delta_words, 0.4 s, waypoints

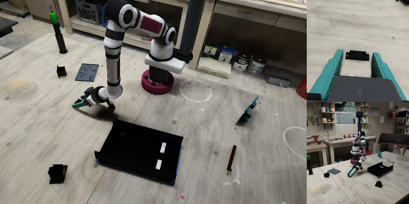R -287 658 611, -74 61 29, 36 0 93, 52. Camera 1432, 6 72 69, 100 -8 0

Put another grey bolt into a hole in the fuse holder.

R right 9 up 28 away 6 tipaway 0 close 35
